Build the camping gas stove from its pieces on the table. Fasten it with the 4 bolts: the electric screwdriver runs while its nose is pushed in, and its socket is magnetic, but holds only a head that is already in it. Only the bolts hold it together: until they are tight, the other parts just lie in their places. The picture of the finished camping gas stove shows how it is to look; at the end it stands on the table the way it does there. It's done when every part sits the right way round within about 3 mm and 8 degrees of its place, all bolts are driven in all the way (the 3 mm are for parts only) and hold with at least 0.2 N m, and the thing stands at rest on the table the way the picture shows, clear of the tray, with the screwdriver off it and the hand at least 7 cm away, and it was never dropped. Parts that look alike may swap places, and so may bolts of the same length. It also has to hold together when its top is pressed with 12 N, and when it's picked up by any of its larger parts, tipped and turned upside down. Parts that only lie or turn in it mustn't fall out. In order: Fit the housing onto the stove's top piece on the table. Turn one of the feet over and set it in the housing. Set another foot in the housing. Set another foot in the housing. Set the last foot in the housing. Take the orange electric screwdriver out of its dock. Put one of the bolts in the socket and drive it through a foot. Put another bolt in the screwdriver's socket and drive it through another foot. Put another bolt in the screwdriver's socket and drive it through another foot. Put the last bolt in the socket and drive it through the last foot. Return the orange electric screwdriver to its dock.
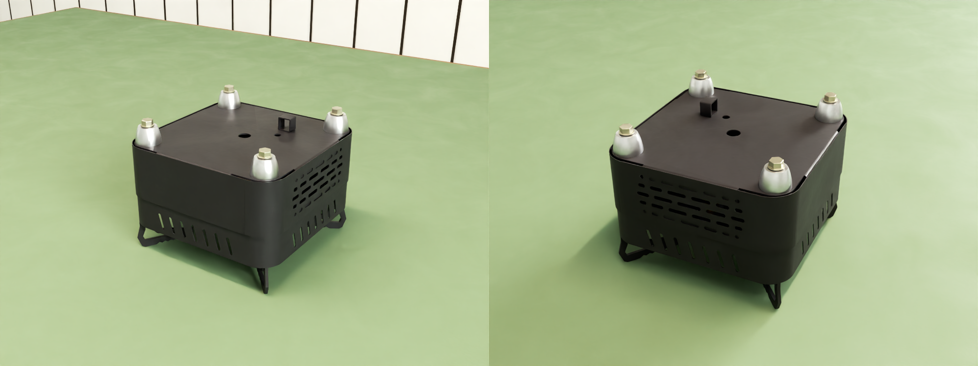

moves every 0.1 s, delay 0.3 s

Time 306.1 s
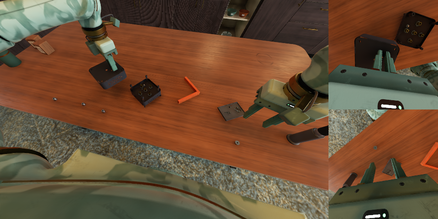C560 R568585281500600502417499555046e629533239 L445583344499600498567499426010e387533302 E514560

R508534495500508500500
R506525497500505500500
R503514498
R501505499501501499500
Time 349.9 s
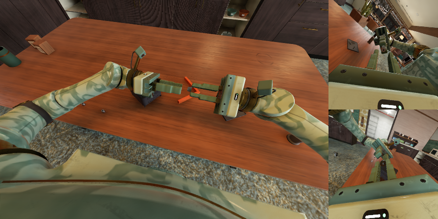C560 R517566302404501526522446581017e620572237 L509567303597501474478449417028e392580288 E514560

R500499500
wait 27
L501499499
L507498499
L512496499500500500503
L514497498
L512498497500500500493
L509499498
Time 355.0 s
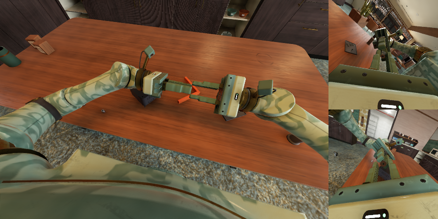C560 R517565302404501526521446581028e621572237 L516566303597501474478448417017e398581292 E514560

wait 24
L495500501
L486500504500500502500
L475505510501500509500
L466512516503500518500
L462518521504500526500
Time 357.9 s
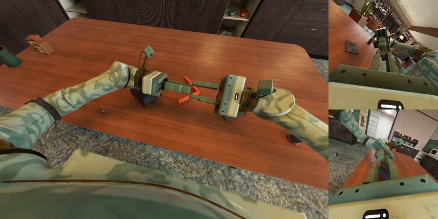C560 R517565302404501526522446581028e620572237 L514566303597502474479448417017e395581291 E514560

L462523525505500532500
L461525527506499536500
L460524527506498537500
L458523528507498536500
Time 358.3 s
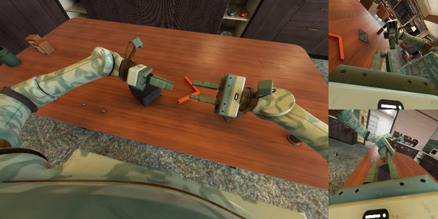C560 R517565302404501526522446581028e621572237 L501571310592529475493448415017e387569292 E514560

L456522528507498536500
L455521529507497537500
L455520529508497537500
L455518529508497536500
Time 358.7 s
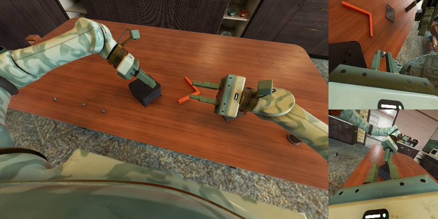C560 R517565303404501526522446581028e621572237 L482582323562577482523461411017e385551298 E514560

L456517527508497534500
L465513522507498527500
L476508515505499520500
L487503509503499512500
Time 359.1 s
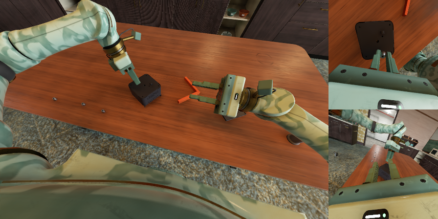C560 R517565302404501526522446581028e621572237 L463589335518598494540487409017e390544304 E514560

L495501503
hold
hold
hold
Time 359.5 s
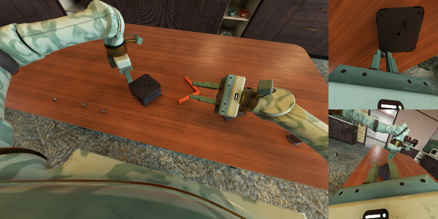C560 R517565302404501526522446581028e621572237 L457592339499600498543499410017e392542306 E514560

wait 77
L500505499
L500512499
L501515498
L501514498
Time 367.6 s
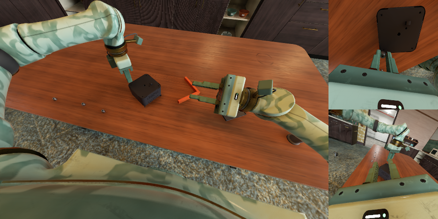C560 R517565302404501526522446581028e621572237 L457592339499600498543499410017e393542306 E514560

L501511499
L500508499
hold
L500501499
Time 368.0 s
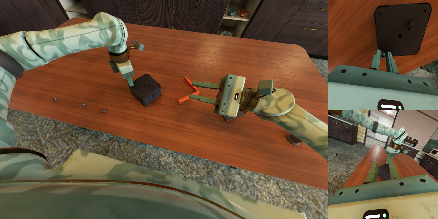C560 R517565302404501526522446581028e621572237 L457598339499600498543499410017e393546306 E514560

hold
hold
hold
hold
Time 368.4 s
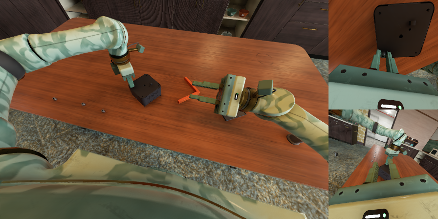C560 R517565302404501526521446581028e621572237 L457599339499600499543499410017e393546306 E514560

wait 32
L499500500
hold
hold
hold
hold
hold
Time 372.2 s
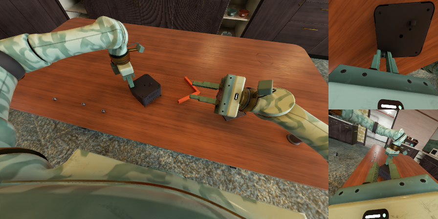C560 R517565302404501526522446581028e620572237 L457599339499600499543499410017e393546306 E514560

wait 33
L500500500500500500514
L500500500500500500510
hold
hold
hold
hold
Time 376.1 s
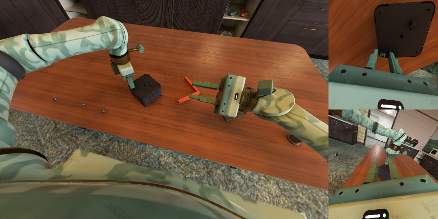C560 R517565302404501526522446581028e621572237 L457599339499600498543499410027e393546306 E514560

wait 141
L500498499
L499492499
L497484498500500500505
L486485490
L473492481
L463503474
